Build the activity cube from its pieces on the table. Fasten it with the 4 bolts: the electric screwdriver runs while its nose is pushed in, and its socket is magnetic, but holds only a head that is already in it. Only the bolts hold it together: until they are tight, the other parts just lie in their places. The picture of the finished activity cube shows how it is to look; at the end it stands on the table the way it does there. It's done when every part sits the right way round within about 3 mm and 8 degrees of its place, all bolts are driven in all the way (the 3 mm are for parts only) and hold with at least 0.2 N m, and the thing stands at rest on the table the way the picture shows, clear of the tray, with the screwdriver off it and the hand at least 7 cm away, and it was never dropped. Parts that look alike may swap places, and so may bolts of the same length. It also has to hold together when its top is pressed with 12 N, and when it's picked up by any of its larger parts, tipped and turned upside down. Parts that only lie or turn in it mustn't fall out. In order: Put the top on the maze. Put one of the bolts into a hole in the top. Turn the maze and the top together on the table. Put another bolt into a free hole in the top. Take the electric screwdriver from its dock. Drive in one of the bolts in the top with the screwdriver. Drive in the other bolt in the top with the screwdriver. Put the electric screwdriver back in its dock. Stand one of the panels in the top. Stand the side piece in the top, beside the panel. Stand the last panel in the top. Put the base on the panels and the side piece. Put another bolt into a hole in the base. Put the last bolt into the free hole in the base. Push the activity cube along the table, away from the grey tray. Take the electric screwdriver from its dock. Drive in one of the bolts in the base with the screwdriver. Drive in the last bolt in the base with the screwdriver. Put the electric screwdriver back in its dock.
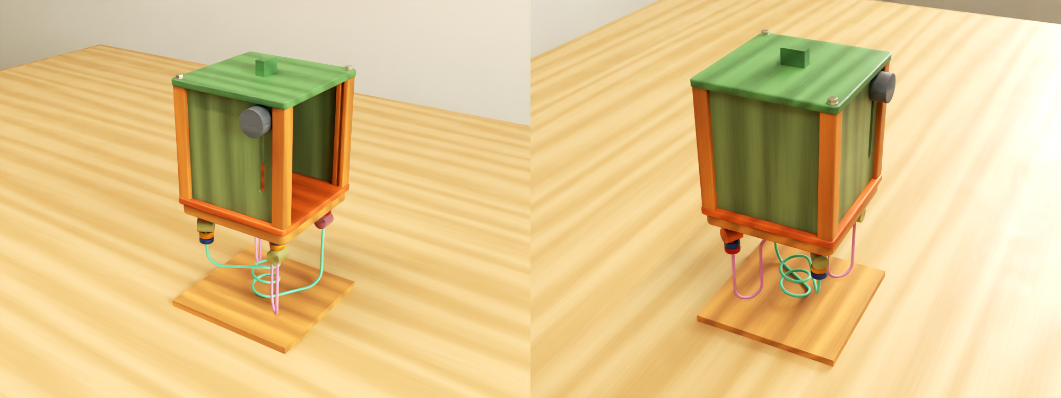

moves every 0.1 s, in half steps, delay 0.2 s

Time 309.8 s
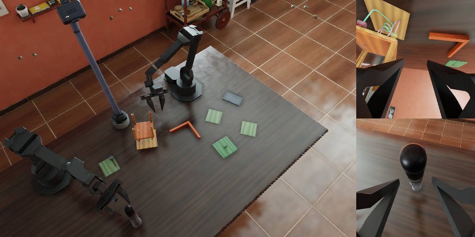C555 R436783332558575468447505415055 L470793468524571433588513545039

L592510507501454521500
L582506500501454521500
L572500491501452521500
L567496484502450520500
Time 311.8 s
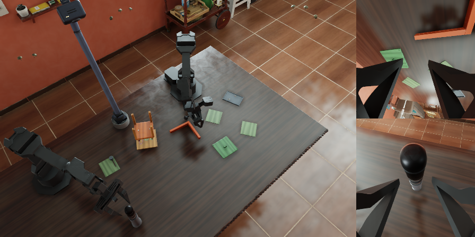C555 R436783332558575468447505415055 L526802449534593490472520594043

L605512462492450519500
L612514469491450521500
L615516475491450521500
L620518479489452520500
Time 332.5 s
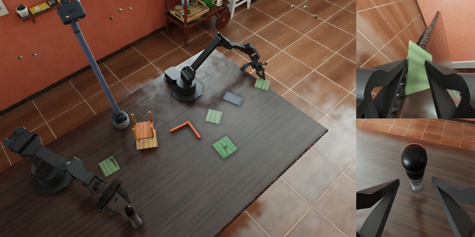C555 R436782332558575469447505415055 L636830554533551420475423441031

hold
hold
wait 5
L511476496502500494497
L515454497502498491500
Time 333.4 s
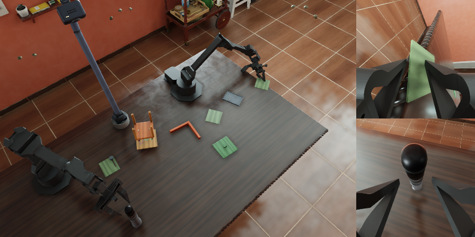C555 R436782332558575469447505415055 L636831553532551420476423441031

L517436495503498490495
L515424494
L513418493503500490496
L510422490
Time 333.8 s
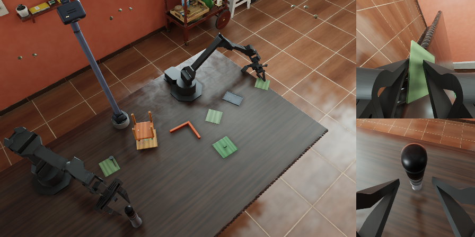C555 R436782332558575469447505415055 L636830553533551421476423440024

L507428488502502494495
L504430485
L504432483502502494496
L502432481
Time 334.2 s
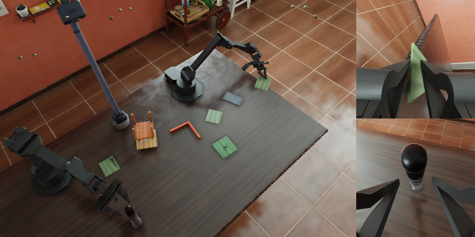C555 R436782332558575469447505415055 L637824552534551421475424440016

L502432481
L503434484502500491500
L503440487
L505448491
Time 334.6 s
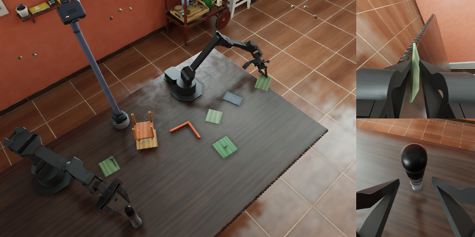C555 R436782332558575469447505415055 L636819550533551421475424440012

L507456495501498493503
hold
L507460498501498493495
hold
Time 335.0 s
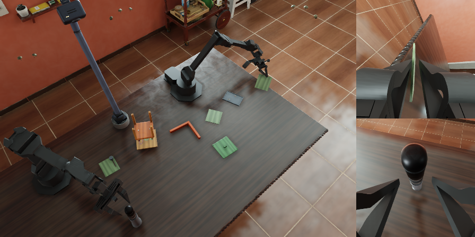C555 R436782332558575469447505415055 L636817549534551421475424440014

L507460498
hold
hold
hold
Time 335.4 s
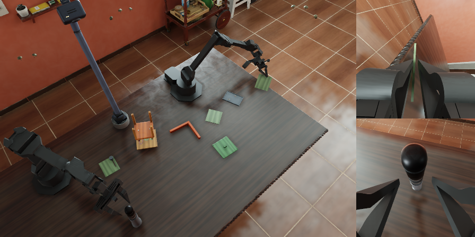C555 R436782332558575469447505415055 L636817549534551421475424440008

hold
hold
hold
hold
hold
hold
L508462499502500491497
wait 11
L508460499502500491497
L508448506
L509430515503500490500
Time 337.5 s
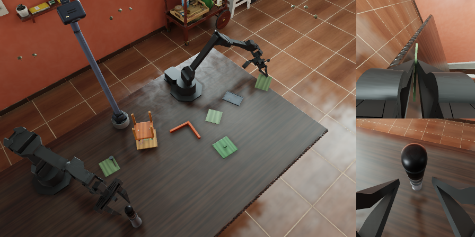C555 R436782332558575469447505415055 L636817549534551421475424440003

L507406516503500490505
L508386519504498488500
L505388517
L504404511
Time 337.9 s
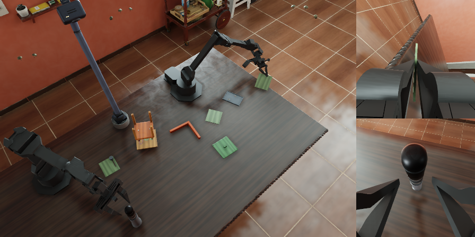C555 R436782332558575469447505415055 L636813550533551421475424440002

L504426508
hold
hold
hold
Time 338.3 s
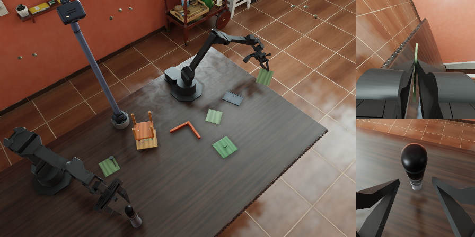C555 R436782332558575469447505415055 L635805551534551421475424440002

hold
hold
hold
hold
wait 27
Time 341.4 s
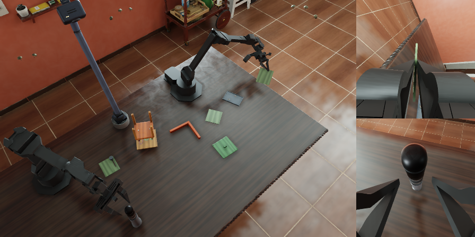C555 R436782333558575469447505415055 L635804551534551421475424440002

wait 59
L506460505
hold
hold
hold
hold
hold
hold
hold
hold
hold
hold
hold
hold
hold
hold
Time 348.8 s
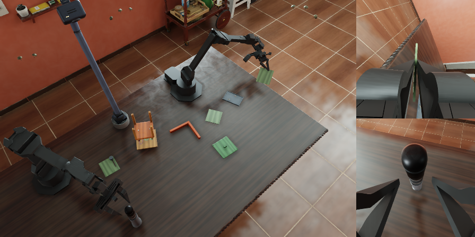C555 R436782333558575469447505415055 L635804551534551421475424440002

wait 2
R500474510497498495500 L499462489503504493500
R496474525497496495497 L489462468502510494500
R481472552495490493507 L475452442502520491500
R466466580496486492505 L461440417503528487500
R455462610496480489500 L447426401502534481500
R451460630496474489500 L433418392502538478500
R460458645496468489500 L419418391502540478500
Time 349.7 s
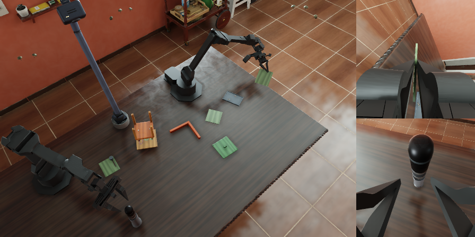C555 R432782340559575471451505413050 L631802543527551418468425442002

R472454652496462489500 L407422392500542477500
R480450656496460489500 L399426396500542477500
R481448654496458489500 L393428401499542476500
R477450653496458489500 L388430407498540478500
